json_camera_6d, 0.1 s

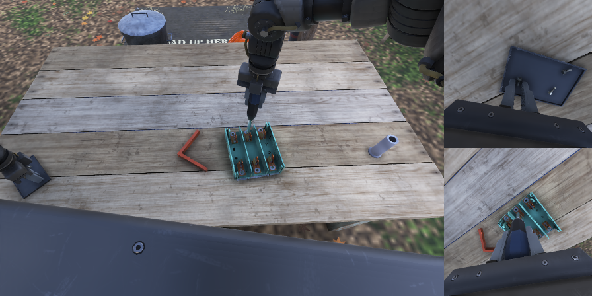R 102 -145 641, 0 50 87, 95 28 -16, 33. L -662 105 719, 0 50 87, -78 -54 31, 13. Base. Head 7 60. Camera 693, 0 -50 -87
{"right": {"position": [0.102, -0.145, 0.641], "rotation": [0.325, -0.819, 0.473, 0.946, 0.282, -0.160], "gripper": 0.033}, "left": {"position": [-0.662, 0.105, 0.719], "rotation": [-0.627, 0.673, -0.392, -0.779, -0.544, 0.312], "gripper": 0.013}, "base": [0.000, 0.000, 0.000], "head": [0.122, 1.049]}

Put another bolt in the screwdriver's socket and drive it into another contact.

{"right": {"position": [0.102, -0.141, 0.646], "rotation": [0.325, -0.819, 0.473, 0.946, 0.283, -0.160], "gripper": 0.000}, "left": {"position": [-0.662, 0.106, 0.722], "rotation": [-0.627, 0.674, -0.391, -0.779, -0.544, 0.311], "gripper": 0.013}, "base": [0.000, 0.000, 0.000], "head": [0.122, 1.049]}
